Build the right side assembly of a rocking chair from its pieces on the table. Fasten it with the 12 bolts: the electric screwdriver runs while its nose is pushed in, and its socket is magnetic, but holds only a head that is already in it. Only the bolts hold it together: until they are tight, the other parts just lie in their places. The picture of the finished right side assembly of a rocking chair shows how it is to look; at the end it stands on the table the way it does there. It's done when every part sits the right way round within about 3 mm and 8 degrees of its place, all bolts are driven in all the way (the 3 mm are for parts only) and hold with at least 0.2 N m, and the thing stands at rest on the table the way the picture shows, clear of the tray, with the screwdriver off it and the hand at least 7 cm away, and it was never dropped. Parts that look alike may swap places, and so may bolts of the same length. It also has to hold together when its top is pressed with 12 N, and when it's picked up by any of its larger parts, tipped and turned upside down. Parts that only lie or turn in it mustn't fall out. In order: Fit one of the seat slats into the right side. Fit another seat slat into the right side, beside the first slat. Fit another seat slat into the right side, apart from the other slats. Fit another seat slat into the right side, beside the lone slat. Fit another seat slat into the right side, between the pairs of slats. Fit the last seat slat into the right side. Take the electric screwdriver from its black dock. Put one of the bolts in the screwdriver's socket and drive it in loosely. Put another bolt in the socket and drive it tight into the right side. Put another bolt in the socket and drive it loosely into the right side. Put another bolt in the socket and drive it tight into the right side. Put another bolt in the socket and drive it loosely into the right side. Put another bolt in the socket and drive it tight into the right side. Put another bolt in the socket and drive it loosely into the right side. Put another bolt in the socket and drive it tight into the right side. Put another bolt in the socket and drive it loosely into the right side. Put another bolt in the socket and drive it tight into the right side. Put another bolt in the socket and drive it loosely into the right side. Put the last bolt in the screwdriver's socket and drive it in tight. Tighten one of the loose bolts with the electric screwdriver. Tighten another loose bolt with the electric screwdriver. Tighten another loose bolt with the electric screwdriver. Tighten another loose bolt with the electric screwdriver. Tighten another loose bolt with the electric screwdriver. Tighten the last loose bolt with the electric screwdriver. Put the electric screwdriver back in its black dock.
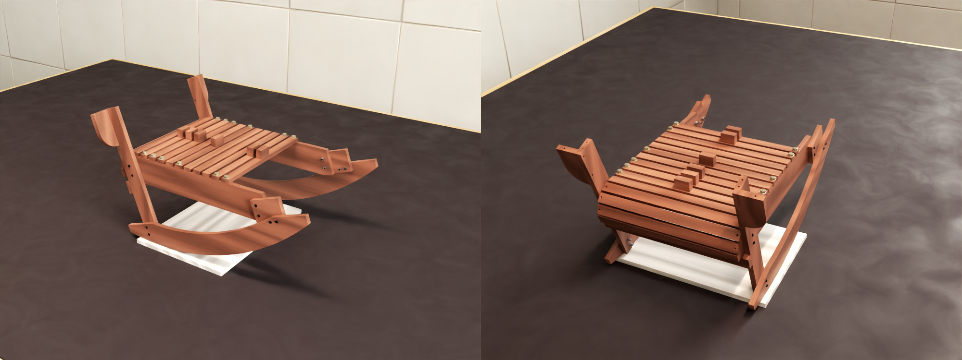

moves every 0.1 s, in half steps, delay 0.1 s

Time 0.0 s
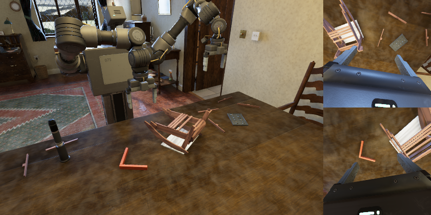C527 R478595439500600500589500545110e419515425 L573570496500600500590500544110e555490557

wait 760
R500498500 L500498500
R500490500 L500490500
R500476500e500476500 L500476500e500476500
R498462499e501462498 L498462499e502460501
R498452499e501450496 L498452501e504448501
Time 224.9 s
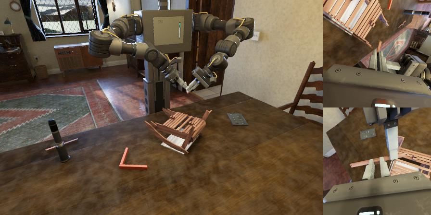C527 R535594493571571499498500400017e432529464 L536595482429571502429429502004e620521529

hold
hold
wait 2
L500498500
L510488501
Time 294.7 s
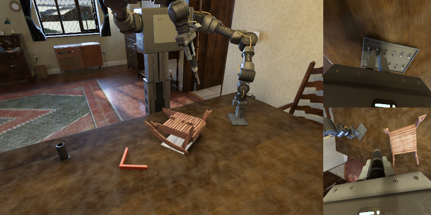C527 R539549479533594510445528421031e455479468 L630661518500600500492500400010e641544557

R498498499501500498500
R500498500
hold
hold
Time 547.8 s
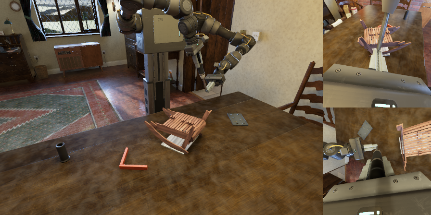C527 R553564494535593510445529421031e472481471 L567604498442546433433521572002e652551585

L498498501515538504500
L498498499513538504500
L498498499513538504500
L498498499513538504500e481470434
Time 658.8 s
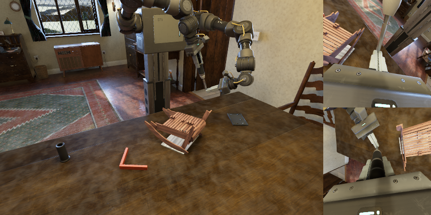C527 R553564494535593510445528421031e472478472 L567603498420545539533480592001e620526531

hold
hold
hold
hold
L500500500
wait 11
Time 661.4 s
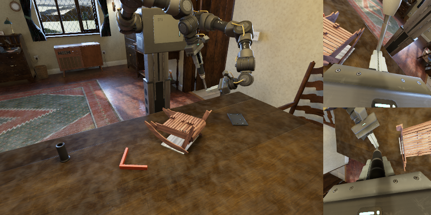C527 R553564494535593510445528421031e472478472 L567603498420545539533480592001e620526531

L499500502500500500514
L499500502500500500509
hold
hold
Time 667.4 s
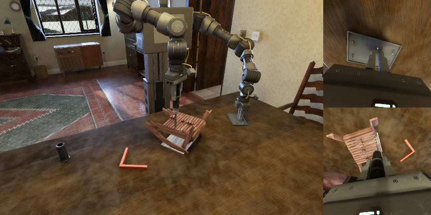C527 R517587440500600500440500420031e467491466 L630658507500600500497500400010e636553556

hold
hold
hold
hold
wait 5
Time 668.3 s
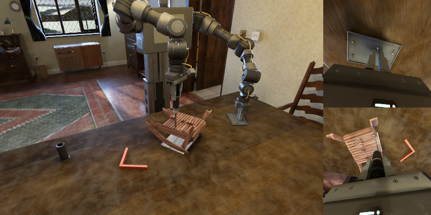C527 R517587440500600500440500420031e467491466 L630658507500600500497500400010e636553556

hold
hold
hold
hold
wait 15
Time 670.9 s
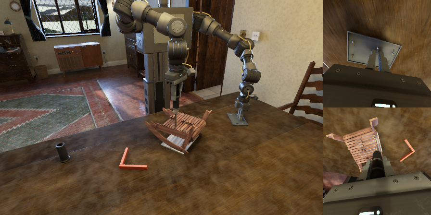C527 R517587440500600500440500420031e467491466 L630658507500600500497500400010e636553556

hold
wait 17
R499500502
hold
R500500500
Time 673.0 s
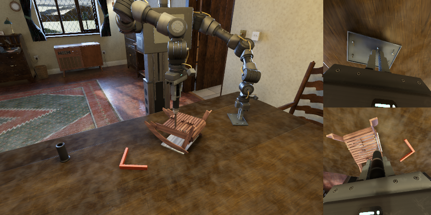C527 R517588440500600500440500420031e467491466 L630658507500600500497500400010e636553556

hold
R499500502
R499500502
hold
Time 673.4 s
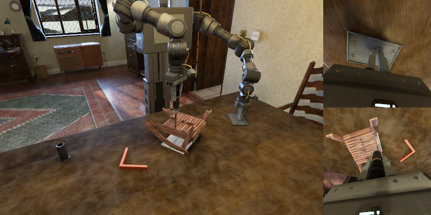C527 R517588440500600500440500420031e467491466 L630658507500600500497500400010e636553556

R500500500
hold
hold
hold
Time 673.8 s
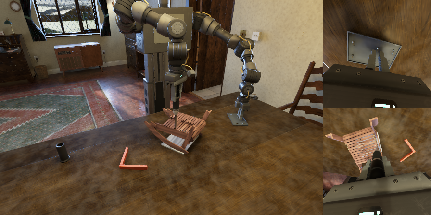C527 R517588440500600500440500420031e467492466 L630658507500600500497500400010e636553556

R500498500
hold
hold
R499498502
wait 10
R501498502
R501500502
hold
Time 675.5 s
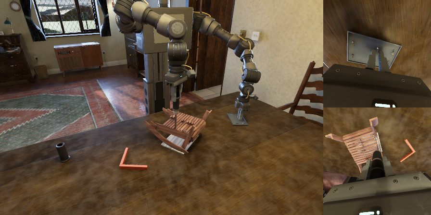C527 R517589440500600500440500420031e467492466 L630658507500600500497500400010e636553556

R499500502
R499500502
hold
R498500499
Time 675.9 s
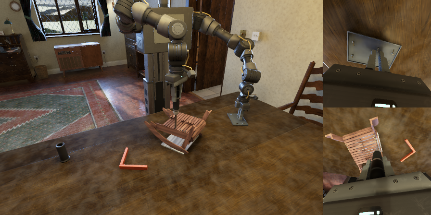C527 R518589440500600500440500420031e467492466 L630658507500600500497500400010e636553556

hold
R498500499
hold
R499500502
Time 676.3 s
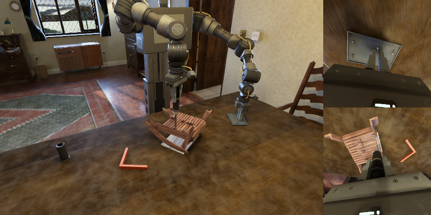C527 R517590440500600500440500420031e467493466 L630658507500600500497500400010e636553556

hold
R500500500
R500500500
hold
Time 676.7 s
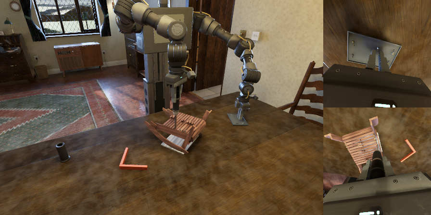C527 R517590440500600500440500420031e467493466 L630658507500600500497500400010e636553556

hold
hold
hold
hold
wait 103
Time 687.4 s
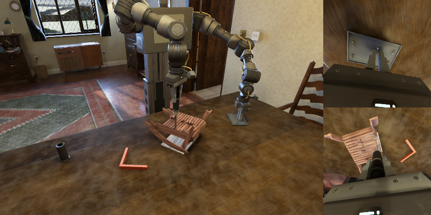C527 R517590440500600500440500420031e467493466 L630658507500600500497500400010e636553556

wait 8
R500502500 L501504498500498500500
R499504502 L501508496500496500500
R499506502 L499510498
R500506500 L498508499
R500506500 L498506499
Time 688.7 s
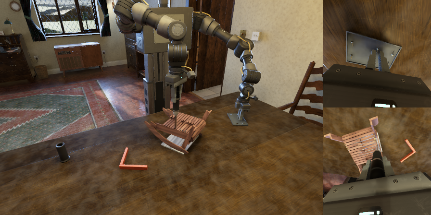C527 R517590440500600500440500420031e467493466 L630659507500600500499500400010e635554556

R500506500 L498506499
L500506500
R500506500 L500506500
L501504498
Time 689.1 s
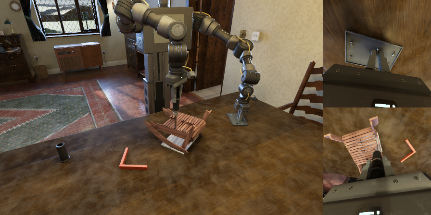C527 R517590440500600500440500420031e468493466 L629661507500600500499500400010e635554556

L501504498
R500506500
hold
L500502500500500500490
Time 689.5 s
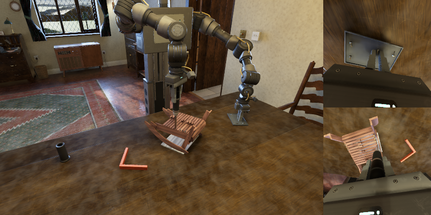C527 R517590440500600500440500420031e468493466 L629661507500600500499500400010e634555555

hold
R500506500
hold
hold
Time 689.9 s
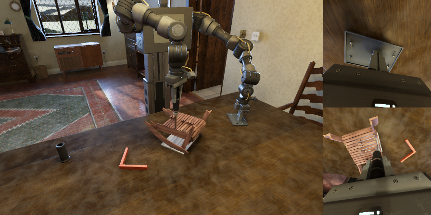C527 R517591440500600500440500420031e468493466 L629661507500600500499500400002e634555555

hold
hold
hold
hold
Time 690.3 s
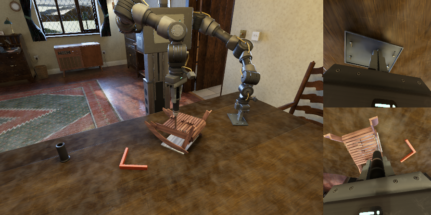C527 R517591440500600500440500420031e468493466 L629661507500600500499500400002e634555555

L500500500
L500496500
L502488501
L502482501
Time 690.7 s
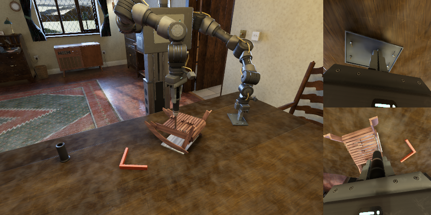C527 R517591440500600500440500420031e468493466 L629661507500600500499500400002e635555556

L500486500
hold
hold
hold
hold
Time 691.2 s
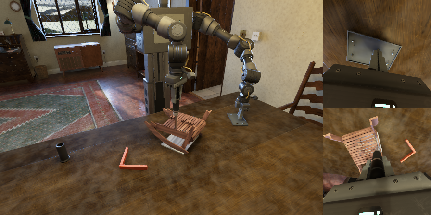C527 R517591440500600500440500420031e468493466 L629658507500600500499500400002e636553556

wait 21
R500504500 L500492500
R500500500 L496480499500502500500
R492498498502500494500 L487466496495514503500
R475502493505500483500 L467460493485534508500
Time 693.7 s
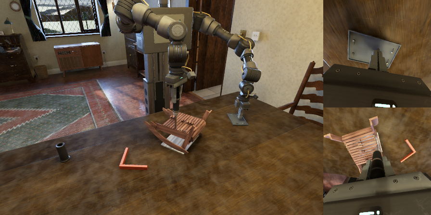C527 R517590440500600500440500420031e468493466 L629656507500600499498499400002e637552557

R461504491508500471500 L451456490476552510500e540468536
R455506490510500465500 L441452488471564508500
R455508490510500465500 L435450488467570507500
R458510488512500466500 L435452488463572504500
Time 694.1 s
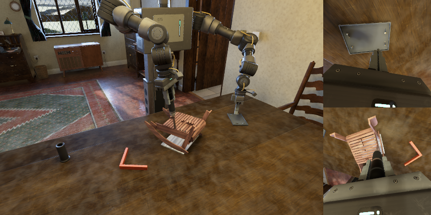C527 R510591438520598505442516420031e450496463 L619646505492598484461482410002e644546563

R460514489511500468500 L435454488460570501500
R461516489511500470500 L437452488459568497500
R467514493507500475500 L437450488456566494500
R480508497504498487500 L435448488455564490500
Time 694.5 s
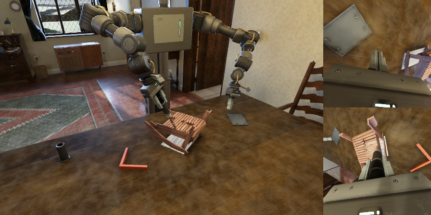C527 R502593436540591511447533422031e429503464 L607638503481593467427464441002e650543571

R494500498 L436448490452562486500
R500494500 L440446492450560484500e512496530
R500486500 L441446494449558482500
R498480499 L436444490446556477500
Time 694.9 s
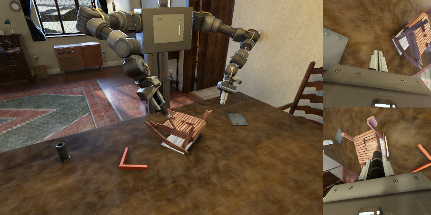C527 R500594435545588513450537422031e425506465 L593625500469579447407462498002e653542578

R490474497 L432444491445552474500
R482468497 L430444491444550472500
R480452497 L432444491444546470500
R482430497 L438448493444540470500
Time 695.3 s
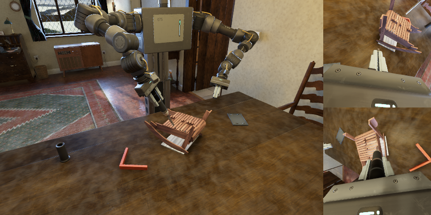C527 R497589434545588513450537422031e423503466 L579614498460563433410488542002e653544582

R497420510499500502500 L450456494452532472500
R525430538499500504500 L465470499464522480500e492518500
R551448562499500504500 L480480498477514487500
R565462570499500504500
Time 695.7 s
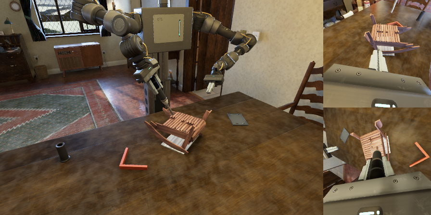C527 R497576437544589513449536422031e420495468 L570606497456549425420517558002e651550583

R571472574501500504500
R573474572
R573476572499500502500
R571476574499500504500
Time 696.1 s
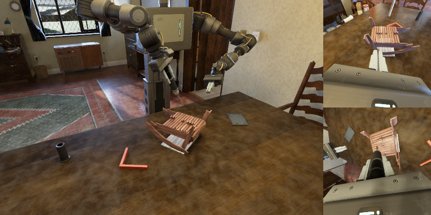C527 R513569453541590512448534422031e427491467 L569605497455547424422521559002e651550583

R570478578e561474496
R568478577499500502500
R568478577499500502500 L499500502
R568480577499500504500
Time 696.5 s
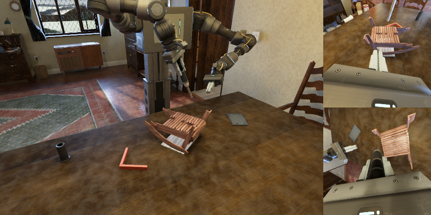C527 R528565469539592511447532422031e439486466 L569605497455547424422521559002e651550583

R568478577
R568478577499500502500
R563482572499500502500e582474519
R559486562499498502500
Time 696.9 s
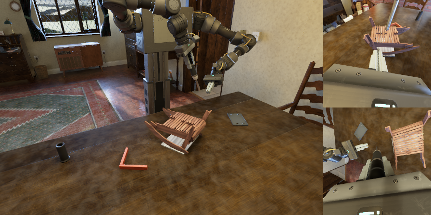C527 R540562483537592510446530422031e455482467 L569605497455547424422521559002e651550583

R549494549499498502500
R535502533
R522512519
R512518508
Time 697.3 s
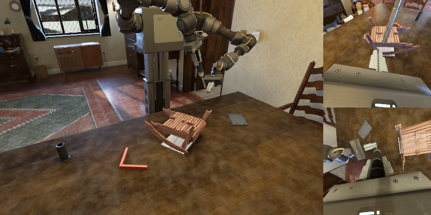C527 R551561493535593510446529421031e469479470 L569605497455547424422521559002e651550583

R508516502
R504508501
hold
hold
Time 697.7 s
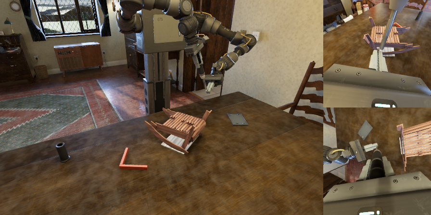C527 R553564494535593510446529421031e472481470 L569605497455547424422521559002e651550583

hold
R498498501500502500500
hold
R500496500500500500500
hold
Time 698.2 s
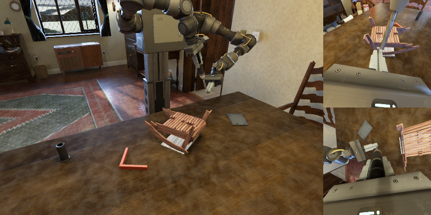C527 R553564494535593510445529421031e472481470 L569605497455547424422521559002e651550583

hold
hold
hold
hold
hold
R499498502
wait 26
L498500501
L496500505
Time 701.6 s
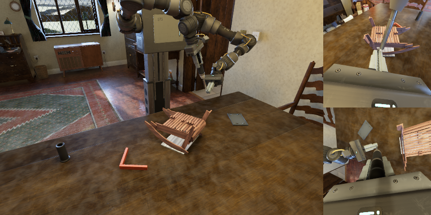C527 R553564494535593510445529421031e472481470 L569605497455547424422521559002e651550583

L494498507
L494498507
L495498505
L497496503
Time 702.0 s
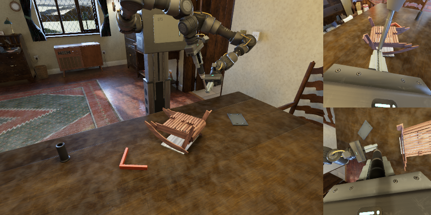C527 R553564494535593510445529421031e472481470 L568605498455547424422521559002e651551583

L499494502
L500494500
L498496499
hold
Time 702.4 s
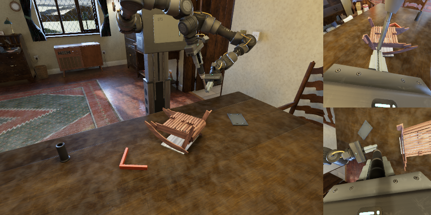C527 R553564494535593510445529421031e472481470 L568604499455547424422521559002e651550583

L498496501502508501500
L498494501508522502500
L498496499512534503500
L498496499513538504500
